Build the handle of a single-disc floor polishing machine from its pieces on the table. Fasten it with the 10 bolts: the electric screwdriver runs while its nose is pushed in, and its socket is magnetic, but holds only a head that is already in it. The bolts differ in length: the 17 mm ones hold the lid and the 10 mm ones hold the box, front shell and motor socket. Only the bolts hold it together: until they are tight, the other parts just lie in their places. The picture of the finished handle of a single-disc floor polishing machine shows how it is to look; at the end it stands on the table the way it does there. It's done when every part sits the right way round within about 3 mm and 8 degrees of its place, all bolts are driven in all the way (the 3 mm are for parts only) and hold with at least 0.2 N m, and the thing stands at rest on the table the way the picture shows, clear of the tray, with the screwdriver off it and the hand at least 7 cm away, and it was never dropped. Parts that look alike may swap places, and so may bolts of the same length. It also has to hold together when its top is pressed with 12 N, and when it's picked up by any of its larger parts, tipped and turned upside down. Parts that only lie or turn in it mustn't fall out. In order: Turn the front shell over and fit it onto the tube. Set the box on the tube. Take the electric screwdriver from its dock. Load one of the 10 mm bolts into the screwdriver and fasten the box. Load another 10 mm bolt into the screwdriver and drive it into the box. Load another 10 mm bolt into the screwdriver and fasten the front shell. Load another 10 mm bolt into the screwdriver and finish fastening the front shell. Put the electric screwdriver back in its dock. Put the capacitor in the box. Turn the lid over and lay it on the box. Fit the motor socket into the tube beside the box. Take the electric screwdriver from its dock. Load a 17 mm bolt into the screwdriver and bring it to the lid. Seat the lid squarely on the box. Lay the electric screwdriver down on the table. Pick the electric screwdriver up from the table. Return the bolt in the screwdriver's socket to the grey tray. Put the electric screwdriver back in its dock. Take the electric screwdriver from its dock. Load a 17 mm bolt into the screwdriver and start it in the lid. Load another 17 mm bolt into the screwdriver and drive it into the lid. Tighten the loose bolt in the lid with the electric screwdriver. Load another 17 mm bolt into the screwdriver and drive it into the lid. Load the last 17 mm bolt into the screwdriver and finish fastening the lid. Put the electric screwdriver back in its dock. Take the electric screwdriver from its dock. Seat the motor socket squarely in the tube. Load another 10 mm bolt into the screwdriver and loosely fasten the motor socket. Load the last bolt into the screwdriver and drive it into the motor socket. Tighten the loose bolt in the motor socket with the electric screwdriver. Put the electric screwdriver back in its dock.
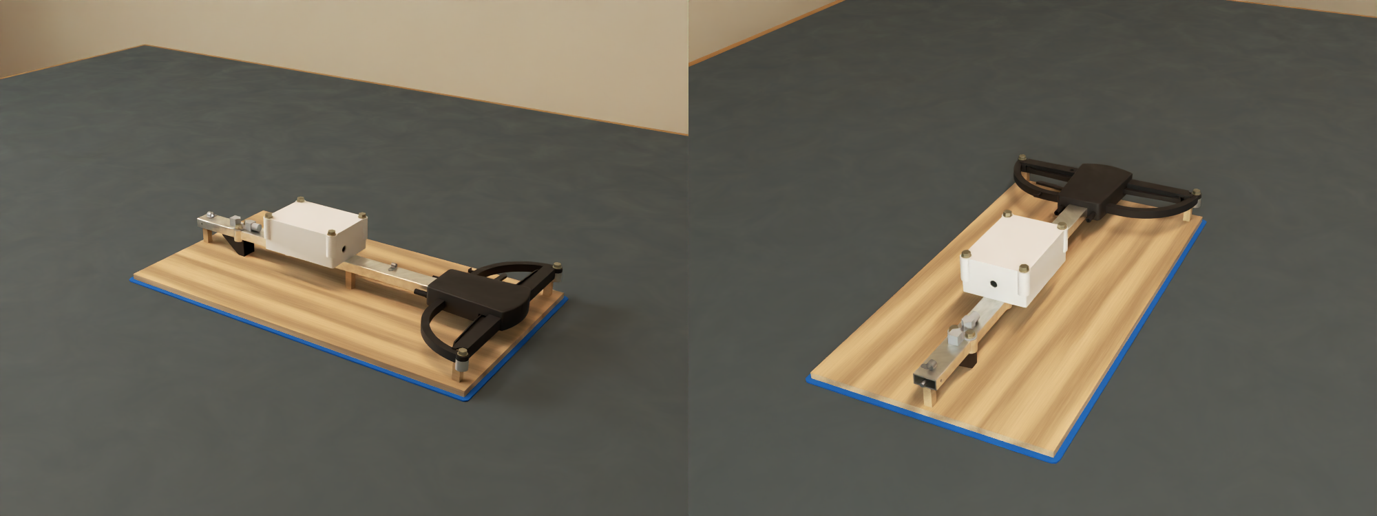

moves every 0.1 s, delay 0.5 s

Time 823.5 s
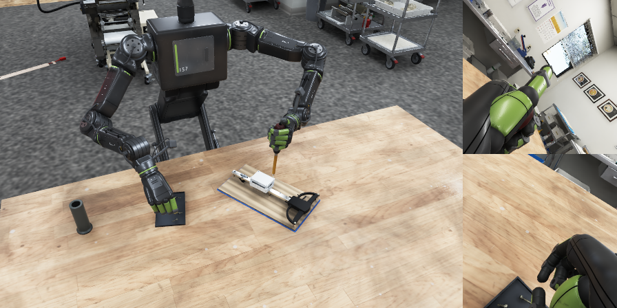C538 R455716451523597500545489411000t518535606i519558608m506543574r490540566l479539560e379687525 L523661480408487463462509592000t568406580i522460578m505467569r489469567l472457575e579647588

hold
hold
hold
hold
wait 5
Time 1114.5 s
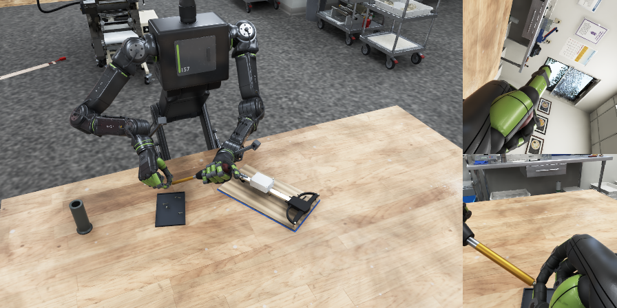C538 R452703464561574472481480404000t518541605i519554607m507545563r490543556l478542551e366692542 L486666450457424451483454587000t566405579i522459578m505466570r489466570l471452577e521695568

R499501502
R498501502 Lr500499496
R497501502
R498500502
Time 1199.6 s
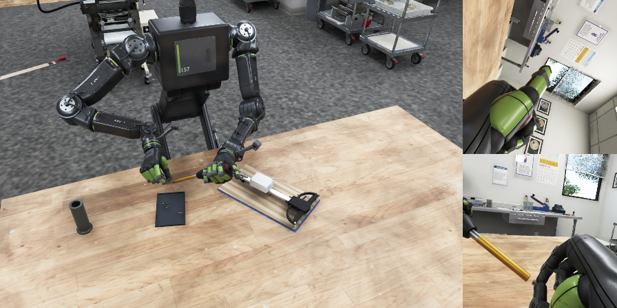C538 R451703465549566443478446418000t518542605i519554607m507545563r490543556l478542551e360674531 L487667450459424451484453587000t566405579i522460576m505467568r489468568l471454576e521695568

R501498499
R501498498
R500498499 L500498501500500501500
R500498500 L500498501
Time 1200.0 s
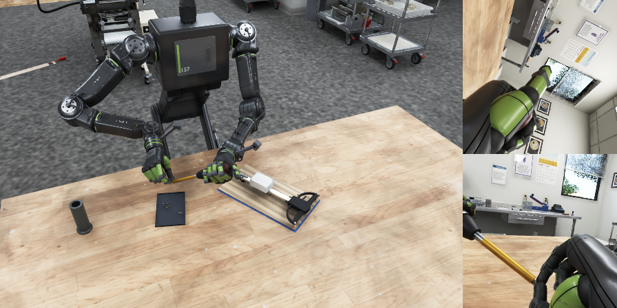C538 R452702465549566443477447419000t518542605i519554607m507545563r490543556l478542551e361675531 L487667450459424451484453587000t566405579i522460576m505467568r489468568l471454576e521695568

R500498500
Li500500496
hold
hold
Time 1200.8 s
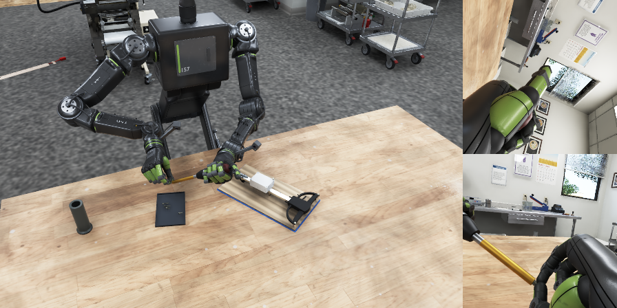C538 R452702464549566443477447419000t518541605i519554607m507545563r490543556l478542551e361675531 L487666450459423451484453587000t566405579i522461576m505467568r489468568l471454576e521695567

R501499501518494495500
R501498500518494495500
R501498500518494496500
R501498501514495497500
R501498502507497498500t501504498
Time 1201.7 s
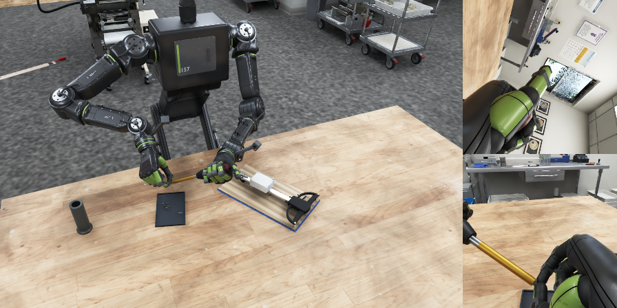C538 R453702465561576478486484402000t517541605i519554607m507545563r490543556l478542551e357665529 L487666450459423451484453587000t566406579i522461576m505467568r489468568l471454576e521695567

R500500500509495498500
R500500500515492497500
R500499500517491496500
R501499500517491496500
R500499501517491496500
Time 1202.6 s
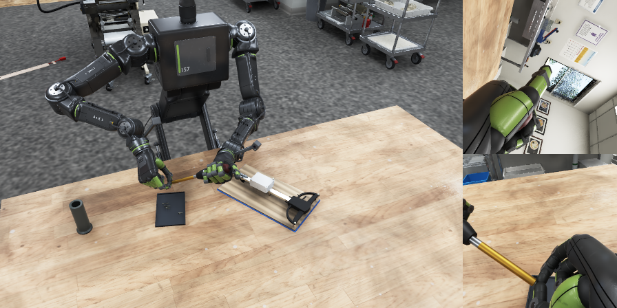C538 R453702465567574504498507400000t518541605i519554607m507545563r490543556l478542551e356658527 L487667450459423451484453587000t566406579i522461576m505467568r489468567l471454576e521695568

R501498502
R501498502499501500500
R501498502495506503500t500503498i501496497
R502498503490511505500 Li500500496
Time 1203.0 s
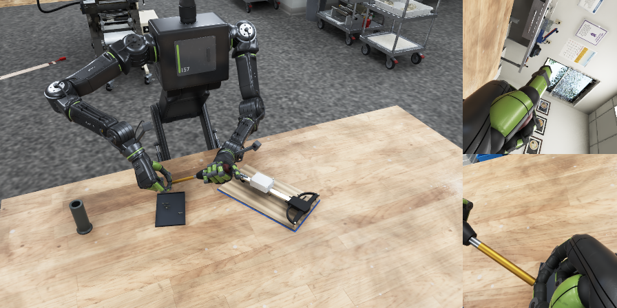C538 R453702466568570521507523403000t518541605i519554607m507545563r490543556l478542551e357657526 L487667450459423451484453587000t566406579i522461576m505467568r489468567l471454576e521695568

R502498505487514506500
R502498505486515506500
R502498504486514505500i501496498
R501498503488512504500
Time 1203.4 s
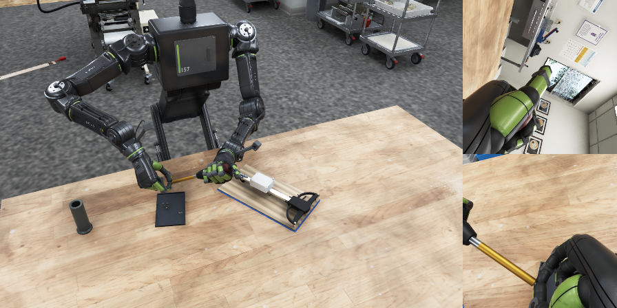C538 R453702466568571519505521402000t518541605i519554607m507545563r490543556l478542551e357657526 L487667450459423451484453587000t566406579i522461576m505467568r489468567l471454576e521695568

R500499503492507502500t500502499
R499500502
R497501502t500503499 Lr500499496
R497501502 Ll500501498
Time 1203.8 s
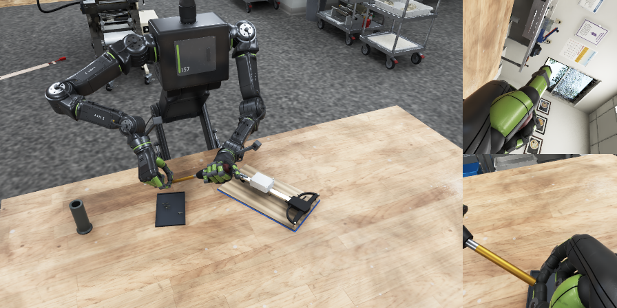C538 R453702466563577492484503401000t518541605i519554607m507545563r490543556l478542551e358661527 L487666450459423451484453587000t566406579i522461576m505467568r489468567l471454576e521695568

hold
hold
hold
hold
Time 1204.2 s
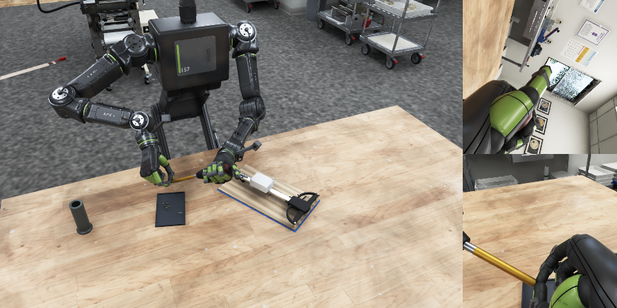C538 R453702466560577479476493403000t518541605i520554607m507545563r490543556l478542551e358663527 L487667450459423451485452587000t566406579i522461576m505467568r489468567l471454576e521695568

hold
hold
hold
hold
hold
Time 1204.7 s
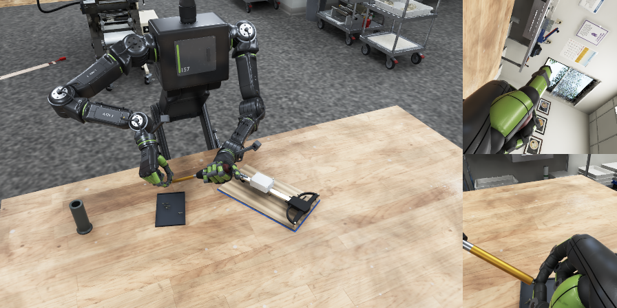C538 R452702466560578480476493403000t518541605i520554607m507545563r490543556l478542551e358663527 L487667450459423451484453587000t566406579i522461576m505467568r489468567l471455575e521695568

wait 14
R500499502496499501500t501505498i501495497
R499500502492496502500
R498501502486495503500e495501506
R498500503481495504500i500494496 Lr500499496
R500500503478499506500 Li500500496
R501501503478505506500
R502499503481507504500
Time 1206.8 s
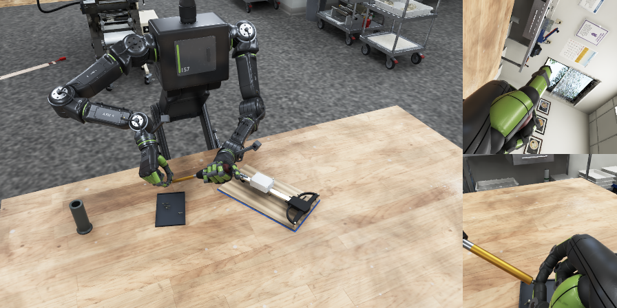C538 R452703466559577475479485403000t519541606i520554607m507545563r490543556l478542551e357663528 L487667450459423451485453587000t566405579i522461576m505467568r489468567l471455575e521695568

R501498503486507503500
R501498502492504501500
hold
Rt499504497 Lm500498495
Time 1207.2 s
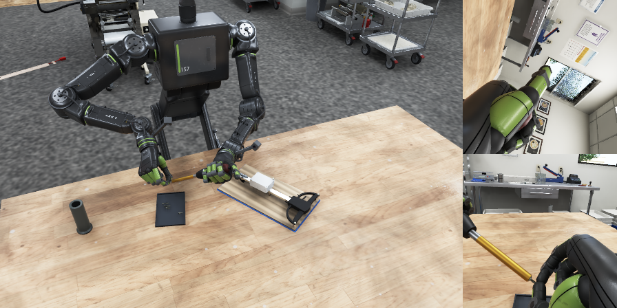C538 R451703466553572455482458411000t519542606i519554607m507545563r490543556l478542551e357668530 L487667450459423451485452587000t566405579i521461576m505467568r489468567l471455575e521694568

hold
hold
hold
hold
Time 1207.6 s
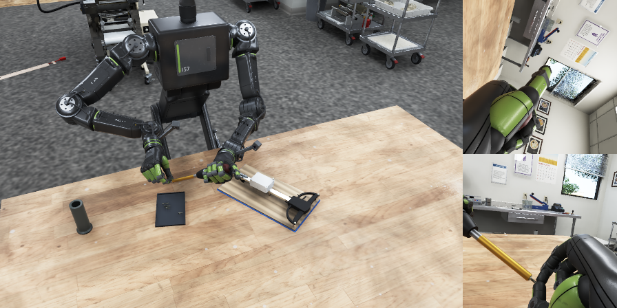C538 R451703465549566443477447418000t519542606i519554608m507545563r490543556l478542551e360673531 L487667450459423451485452587000t566405579i521461576m505467568r489468567l471455575e521694568

hold
hold
hold
hold
hold
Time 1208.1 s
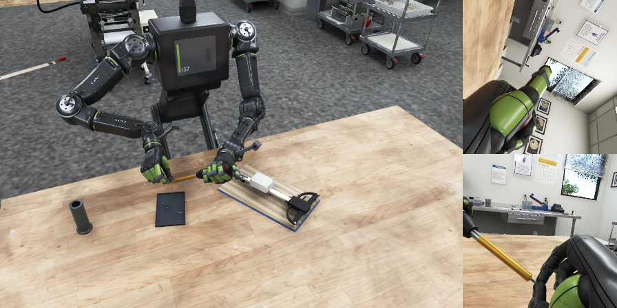C538 R451703465549566443477447418000t519541605i519554607m507545563r490543556l478542551e360673531 L487667450459423451485452587000t566405579i521461576m505468568r489468567l471455575e521694568

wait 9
R502499502
R505498502500500501500
R506498501
R505497501
R504497501t500505498
hold
R502497500
hold
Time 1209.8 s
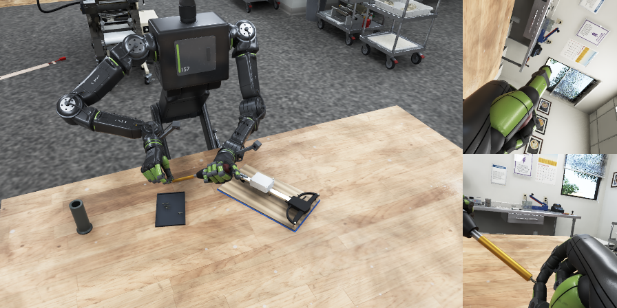C538 R452703466548567443478447418000t518541605i519554607m507545563r490543556l478542551e361673530 L487667450458424451485452587000t566405579i521461576m505468567r489468567l471455575e522694568

R501496499
R501497499
R501497499
hold
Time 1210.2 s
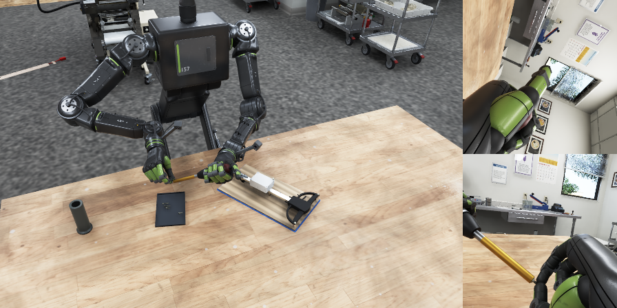C538 R453703465548567443478447418000t517541605i519554607m507545563r490543556l478542551e361674530 L487667450458424451484453587000t566405579i521461576m505468567r489468567l471455575e522694568

Li500500496
hold
hold
hold
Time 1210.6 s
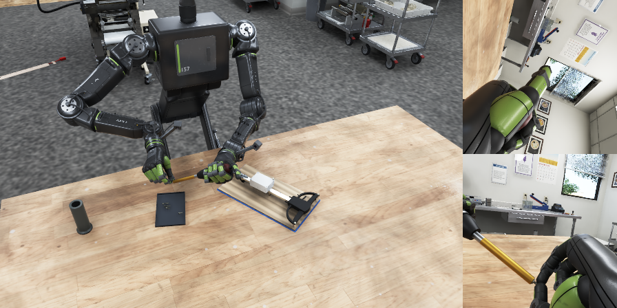C538 R453702465548567443478447418000t517541606i519554607m507545563r490543556l478542551e361673530 L487666450458423451484453587000t566405579i521461576m505468567r489468567l471455575e522694567

hold
R501499500503499499500
R500499500510497497500
R500498501516495496500
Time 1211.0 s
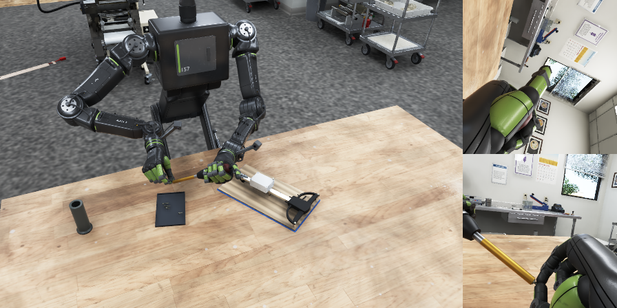C538 R453702464548567443478447418000t517541606i519554607m507545563r490543556l478542551e361673529 L487666450458423451484453587000t566405579i521461576m505468567r489468567l471455575e522694567

R500497501518494495500
R501497501518493495500e492479497
R501498501518493495500
R501498501515495496500
hold
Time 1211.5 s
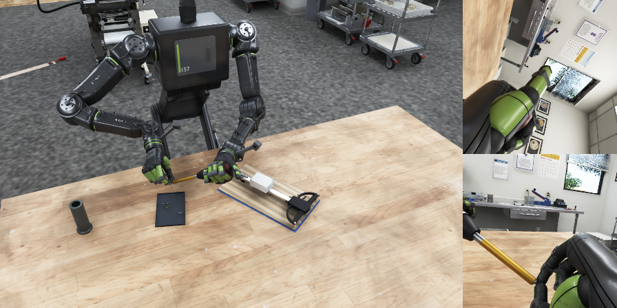C538 R453702465553572455479459411000t517541606i519554607m507545563r490543556l478542551e359670529 L487667450458423451484453587000t566406579i521461576m505468567r489468567l471455575e521694567

R501499502502499500500
hold
hold
R501499501499502501500 Lr500499496
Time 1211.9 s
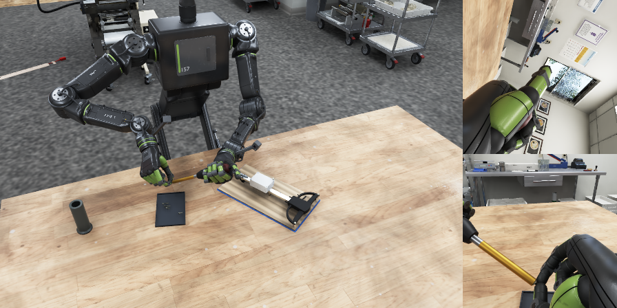C538 R453702465561576478486484402000t517541606i519554607m507545563r490543556l478542551e357662528 L487667450458423451484453587000t566406579i521461576m505468567r489468567l471455575e521694568

R501499501494507502500i501495497
R502500502489512503500t502504498
R502500503486515503500
R502499504485516503500
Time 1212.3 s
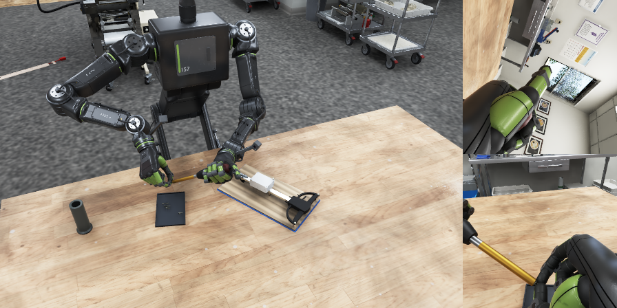C538 R453702466562576480486486402000t517541606i519554607m507545563r490543556l478542551e356662528 L487667450458423451484453587000t566405579i521461576m505468567r489469567l471455575e522694568

R502499503485514502500 Lm500498495
R502500503487511502500e518519496
R501501503492507501500t500503499
R498501502
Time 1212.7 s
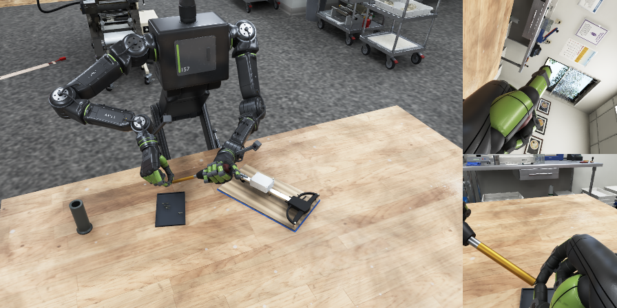C538 R453702465556575465475475406000t518541606i519554607m507545563r490543556l478542551e360668527 L487667450458423451484453587000t566406579i521461576m505468567r489469566l471455575e521694568

R497501502
R497501502
hold
hold
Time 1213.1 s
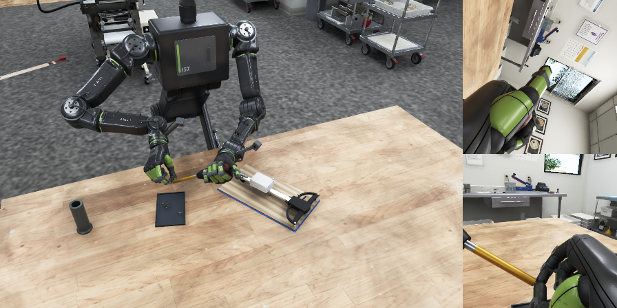C538 R453702465545568442460457419000t518541605i519554607m507545563r490543556l478542551e367676526 L487667450458424451484453587000t566406579i521461576m505468567r489469566l471455575e522695568

hold
hold
hold
hold
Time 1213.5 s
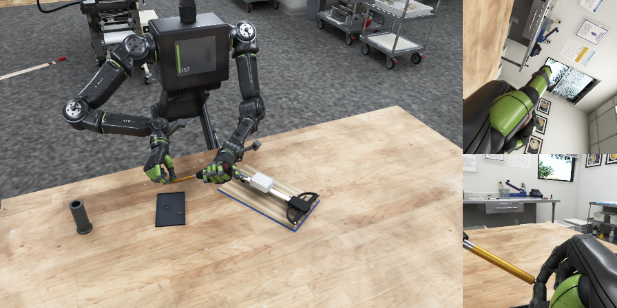C538 R452703466545567441459457420000t519541606i519554607m507545563r490543556l478542551e366676527 L487667450459423451484453587000t566405579i521461575m505468567r489469566l471455575e521695568

hold
hold
hold
hold
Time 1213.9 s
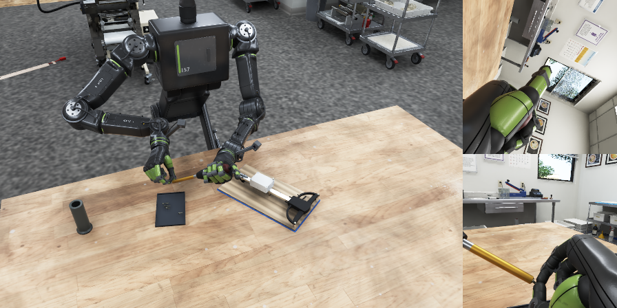C538 R452703466545567441459457420000t519541606i519554607m507545563r490543556l478542551e366676527 L487667450459423451484453587000t566405579i521461575m505468567r489469566l471455575e521695568

hold
hold
hold
hold
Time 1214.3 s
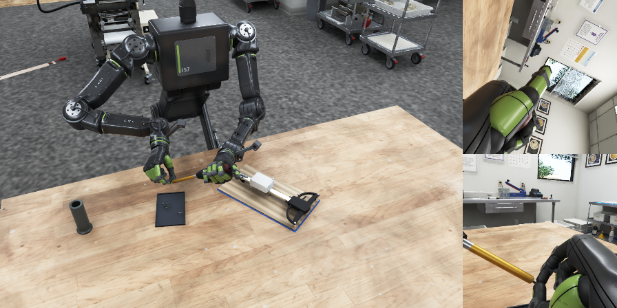C538 R452703466545567441459457420000t519541606i519554607m507545563r490543556l478542551e366676527 L487667450459423451484453587000t566405579i521461575m505468567r489469566l471455575e521695568

hold
hold
hold
hold
hold
hold
hold
Rt499504498
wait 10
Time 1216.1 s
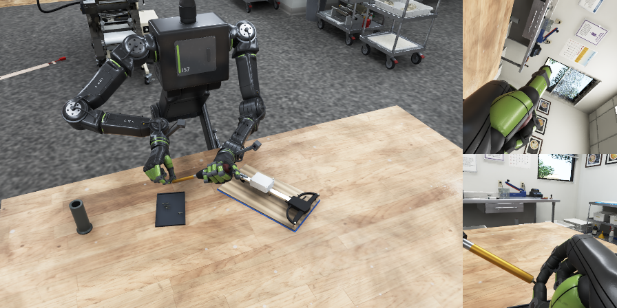C538 R452703466545567441459457420000t518541606i519554607m507545563r490543556l478542551e366676527 L487667450459423451484453587000t566405579i521461575m505468567r489469566l471455575e521695568

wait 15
Ri501496498
hold
hold
hold
hold
hold
hold
hold
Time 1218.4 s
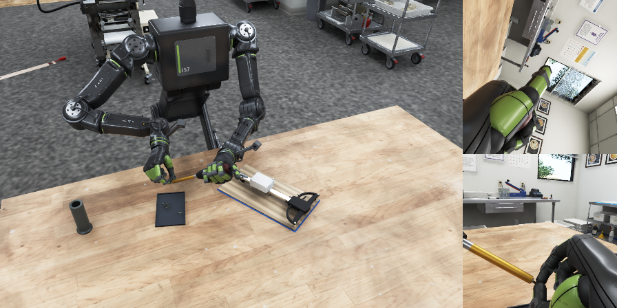C538 R452703466545567441459457420000t518541606i519554607m507545563r490543556l478542551e366676527 L487667450459423451484453587000t566405579i521461575m505468567r489469566l471455575e521695568

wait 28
R500500501t500503498i500497498
Rt500501500i500499500 L501497501
Rt500498500i500502500
R499500501t500496500i500504500 L503496500
Rt500495500i500504500 L505495501e506496498
R499499502 L507495502501500499500
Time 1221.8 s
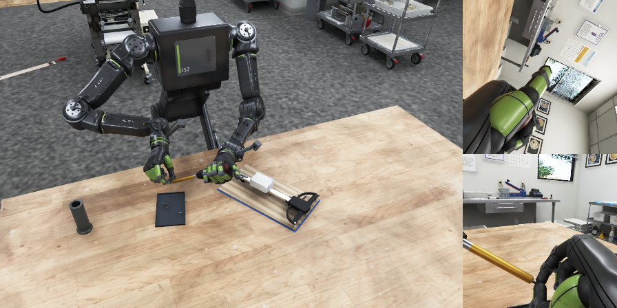C538 R452703466545567441459457420000t518541606i519554607m507545563r490543556l478542551e366676527 L487667450458423451484453587000t566405579i521461575m505468567r489469566l471455575e521695568

R499499502i500501500m500500501 L507494505501499496500
R500499502500500501500m500499505r500497503l500499501 L508494510500499491500
R502499502500499502500i499501500m500498507r500498506l501498505 L509494515499499486500
R509499504500497504500t499499500m500499507r500499505l500498504 L511494519498498483500
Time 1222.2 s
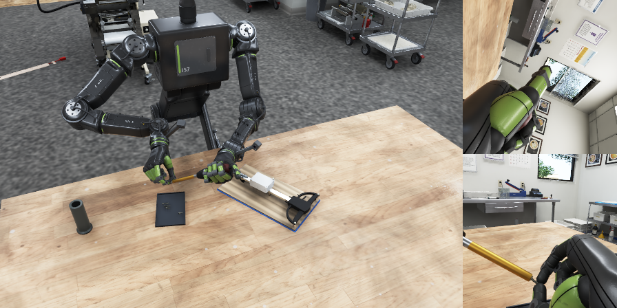C538 R452704465545567441459457420000t518538606i519558607m507545563r490543556l478542551e366676527 L488666450459423451484453587000t566405579i521461575m505468567r489469566l471455575e523694567

R517499505501495507500m500500506r500500503l500500504 L511493522498498481500
R526500505502492511500t500499500m500500502r500500502l500499504 L511494522497499480500
R532500505502490514500m500500502r500500502l501499504 L512492522496499480500
R535500505502489514500m499500502r500500502e525498483 L511492521496500481500
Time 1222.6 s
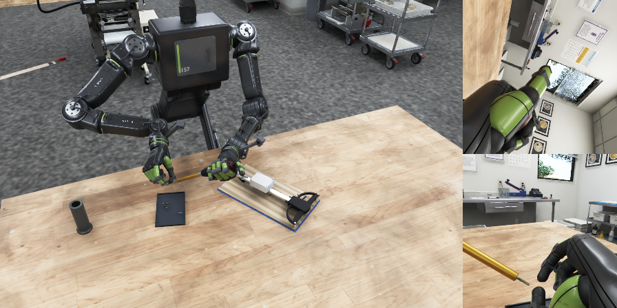C538 R451704466544568441460456419000t518536606i519558608m507544566r490541557l478541552e365675527 L490665452452428450479454586000t566405579i521461575m505468567r489469566l471455575e528696571

R535499505503489514500r500500502 L510492521496500481500
R535498505503489514500m500501501r500500502 L510493521495501480500
R536498507503488513500r500500502 L510493522495502480500
R536499508504488512500e528492486 L511492522494502480500
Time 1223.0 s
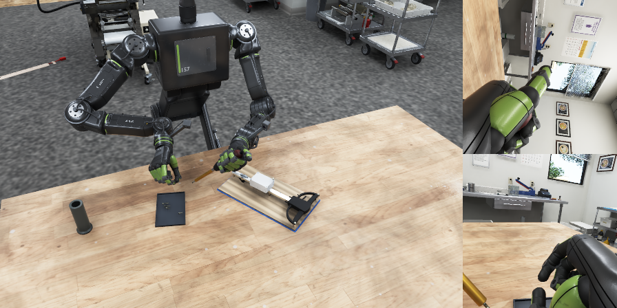C538 R459705468541574447473454415001t517535606i518559608m507543572r490540562l478539558e372677523 L495663461435442451465466587000t566405579i521461575m505468567r489469566l471455575e537699578

R535500508504488512500 L510492522494503481500
R534499507504487512500 L509492521494504482500
R533500507505487512500 L508495519495503483500
R532499506505487510500 L506498515496503487500r500499496
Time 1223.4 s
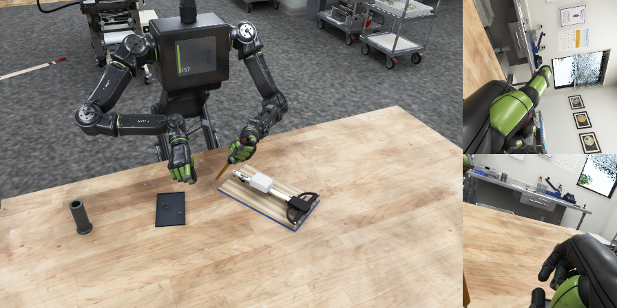C538 R474705470532584456497454411002t518535606i518560608m506543574r490540565l479539559e384675517 L498662470420461454458482589000t566405579i521461575m505468567r489469566l471455575e552695583

R529499505504489509500e526488491 L504502511497502491500
R521499503503492507500 L502504506
R513498502502495504500 L499503502500501498500
R505499502501497501500 L498501501
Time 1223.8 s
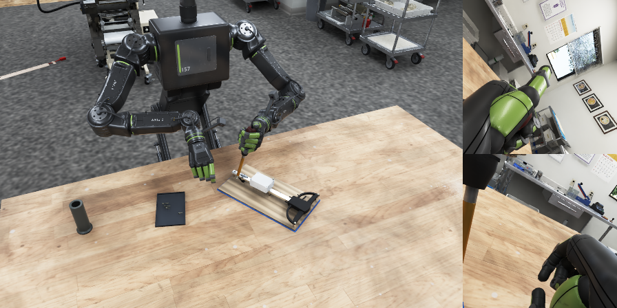C538 R491706473522592468525463411002t518534606i518560608m507544574r490540566l479539559e396672511 L503660480410483460459503591000t566405579i521461575m505468567r489469566l471455575e567683588

Lm500498495
L499499501500500499500
hold
hold
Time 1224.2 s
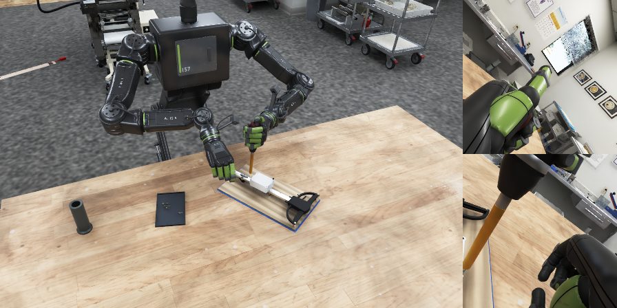C538 R500706475515596475540471413002t518534606i518560608m507544574r490540566l479539559e405668509 L504662482408489462462509592000t566405579i521461575m505468567r489469566l471455575e571679590

hold
hold
hold
hold
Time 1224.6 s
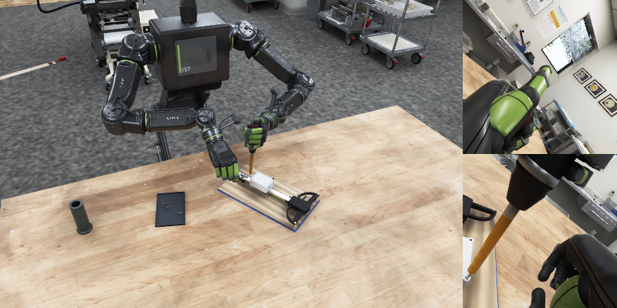C538 R501706475516596475541471413002t518534606i518560608m507544574r490540566l479539559e405668509 L504662482408489463462509592000t566405579i521461575m505468567r489469566l471455575e571679590

hold
hold
hold
hold
hold
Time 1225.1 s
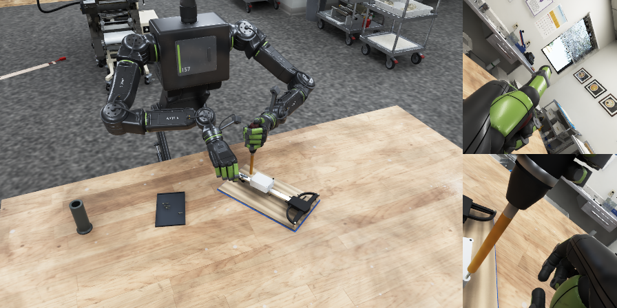C538 R501706475516596475541471413002t518534606i518560608m507544574r490540566l479539559e405668509 L504662482408489463462509592000t566405579i521461575m505468567r489469566l471455575e571679590

hold
hold
hold
hold
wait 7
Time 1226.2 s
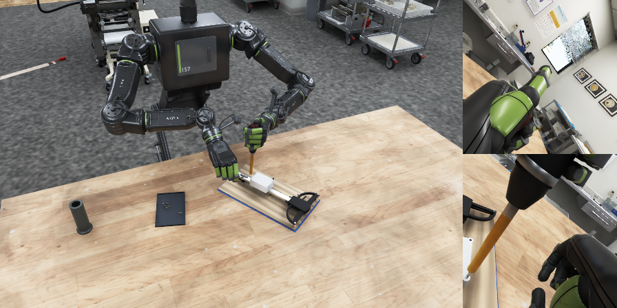C538 R501706475516596475541471413002t518534606i518560608m507544574r490540566l479539559e405668509 L504662482408489463462509592000t566405579i521461575m505468567r489469566l471455575e571679590

hold
hold
hold
hold
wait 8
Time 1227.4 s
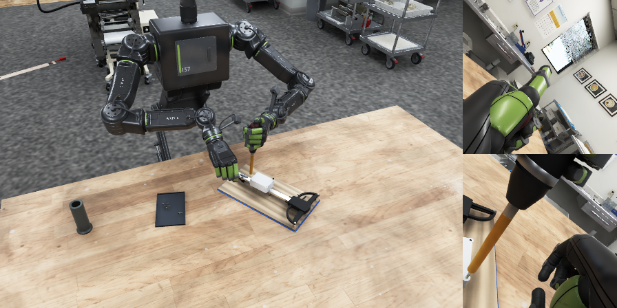C538 R501706475516596475541471413002t518534606i518560608m507544574r490540566l479539559e405668509 L504662482408489463462509592000t566405579i521461575m505468567r489469566l471455575e571679590

hold
hold
hold
hold
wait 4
